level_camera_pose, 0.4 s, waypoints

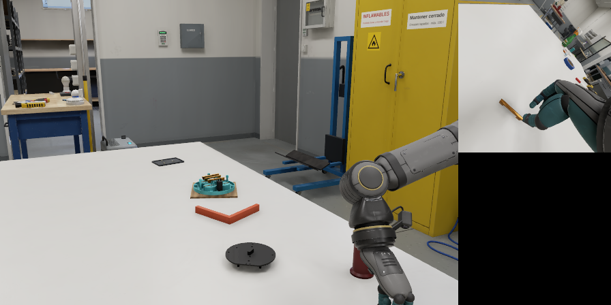R 240 402 552, -1 100 6, 13 6 -99, 7, tips 13 25 104, 13 53 105, 6 37 62. Base. Camera 448, 0 23 97, 100 1 0
R560601388499600506513506401007t500500500i500500500m500500500 B500500500

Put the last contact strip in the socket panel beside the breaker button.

R560603388499600507517507402007t500501500 B500501500
